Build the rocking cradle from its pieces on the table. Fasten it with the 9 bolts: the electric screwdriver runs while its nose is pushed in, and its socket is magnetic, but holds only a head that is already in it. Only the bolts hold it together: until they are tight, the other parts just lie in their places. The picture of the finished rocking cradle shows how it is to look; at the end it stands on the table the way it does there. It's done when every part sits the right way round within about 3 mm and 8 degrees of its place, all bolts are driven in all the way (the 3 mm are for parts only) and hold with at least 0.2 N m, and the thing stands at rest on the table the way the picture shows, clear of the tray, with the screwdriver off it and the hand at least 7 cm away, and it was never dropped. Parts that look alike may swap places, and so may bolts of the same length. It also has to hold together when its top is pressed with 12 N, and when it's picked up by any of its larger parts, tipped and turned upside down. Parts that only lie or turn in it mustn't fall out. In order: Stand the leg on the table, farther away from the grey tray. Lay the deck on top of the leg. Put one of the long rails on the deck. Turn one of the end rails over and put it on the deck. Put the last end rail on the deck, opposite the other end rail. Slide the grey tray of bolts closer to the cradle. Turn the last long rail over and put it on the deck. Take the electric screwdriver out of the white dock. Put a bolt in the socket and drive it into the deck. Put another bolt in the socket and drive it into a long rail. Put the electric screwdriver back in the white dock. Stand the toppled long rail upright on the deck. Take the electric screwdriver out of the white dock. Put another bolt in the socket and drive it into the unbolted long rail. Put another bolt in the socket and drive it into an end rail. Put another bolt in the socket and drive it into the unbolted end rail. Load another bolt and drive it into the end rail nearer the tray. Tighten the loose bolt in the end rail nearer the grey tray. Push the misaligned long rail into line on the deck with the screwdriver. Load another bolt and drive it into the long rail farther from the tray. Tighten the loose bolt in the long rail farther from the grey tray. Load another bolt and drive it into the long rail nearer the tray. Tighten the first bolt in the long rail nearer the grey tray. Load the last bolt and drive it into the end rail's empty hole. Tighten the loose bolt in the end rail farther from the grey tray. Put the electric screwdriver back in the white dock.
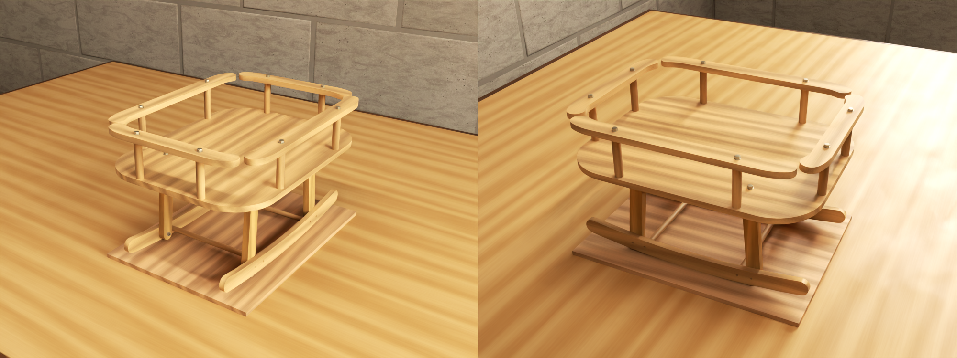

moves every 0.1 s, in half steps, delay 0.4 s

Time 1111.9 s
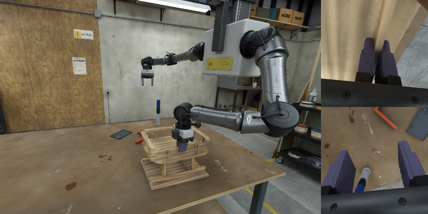C515 R473531534505591459401500488060e522480617 L522590405501600500544500410006e596540371

L488460528500484500500
L491432511500492500500
L494412503e475480482
L499410499508502503500e478466461
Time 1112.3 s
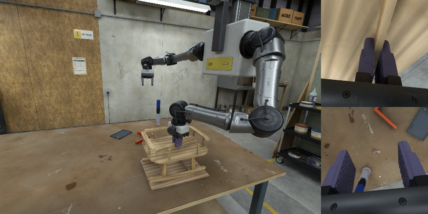C515 R473531534505591459401500488060e522480617 L518590416501600500564499424006e592545380

L500420497520506506500e491456443
L506444486538512514500e528460433
L511466474552516521500
L516484467558518525500
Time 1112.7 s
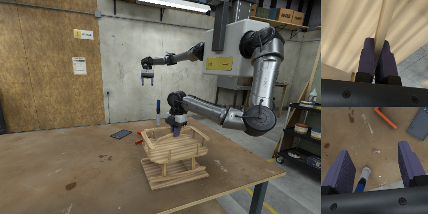C515 R473531534505591459401500488060e522480617 L516577420500600500570500429006e587544381

L516492464558518528500
L516498461558516531500
L516500458557514532500
L516506455555512533500
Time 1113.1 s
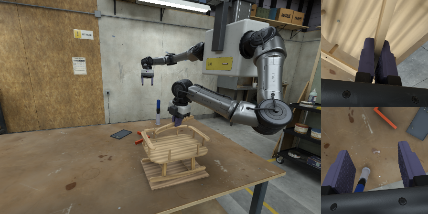C515 R473531534505591458401499488060e522480617 L517564417491597524564524427006e592537368

L515512454555510533500
L515522457554508535500
L516530461555506536500
L514542465552506536500
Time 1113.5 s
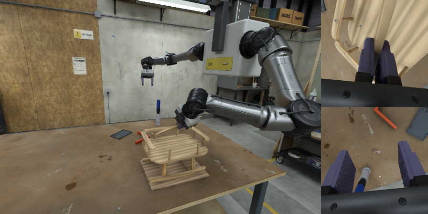C515 R473531534505591458401499488060e522480617 L520563410479577560548561437006e611536363

L511550471548504535500
L508546482536502527500
L505538493523502517500
L501522499510502507500
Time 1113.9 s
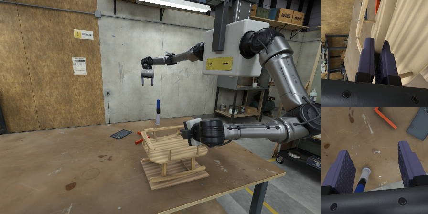C515 R473531534505591458401499488060e522480617 L524566400469540586524591466006e619541369

hold
L500500500500500500500
hold
hold
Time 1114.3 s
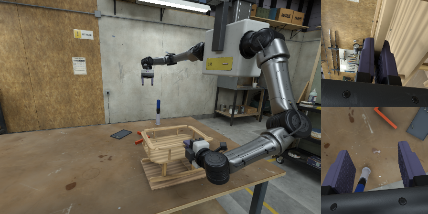C515 R473531534505591459401500488060e522480617 L526577394466502594501600499006e614548378

hold
hold
hold
hold
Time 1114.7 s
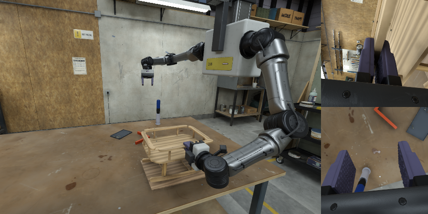C515 R473531534505591459401500488060e522480617 L526577394466500594500600500006e613548379

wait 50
L497500506
L491502517501502501500
L486504523504502502500
L486506523
L491508519501500501500
L495510510501500501500
L498508504
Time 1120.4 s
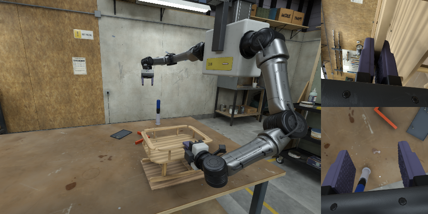C515 R473531534505591459401500488060e522480617 L525578396467500594500600500006e612549380

hold
L500502500
hold
hold
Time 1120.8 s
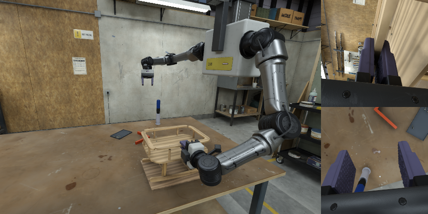C515 R473531534505591459401500488060e522480617 L523579400467498594499600502006e610550382

hold
hold
hold
hold
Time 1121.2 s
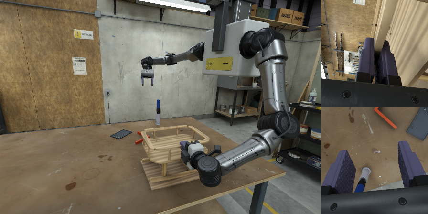C515 R473531534505591459401500488060e522480617 L523580400467497594499600502006e609550383

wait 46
L501504499
L501506499
L501506499
hold
hold
hold
hold
hold
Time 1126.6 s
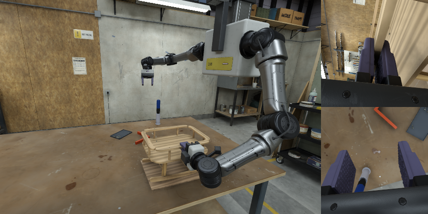C515 R473531534505591459401500488060e522480617 L523581400467497594499600502006e609550383

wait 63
L500500500500500500518
hold
hold
hold
hold
hold
L499500499
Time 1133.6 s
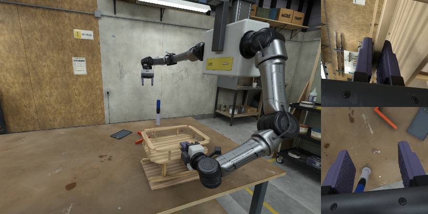C515 R473531534505591459401500488060e522480617 L524581400467497594499600502011e609550383

L505502485
L511502465
L518484451
L518458448
L514432465
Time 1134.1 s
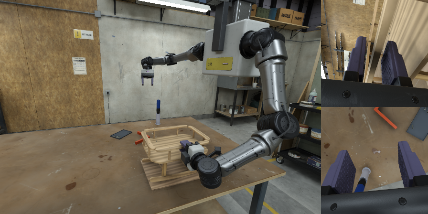C515 R473531534505591459401500488060e522480617 L523581399467497594499600502024e609550383

L506412486
L500402497
L497402500
L497418500
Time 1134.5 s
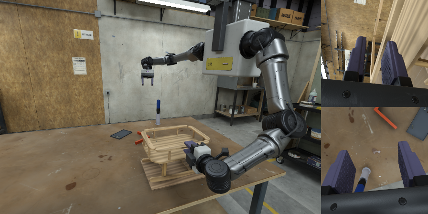C515 R473531534505591458401499488060e522480617 L527575389467498594499600502024e611548378

L499440501
L500468500
hold
L500498500
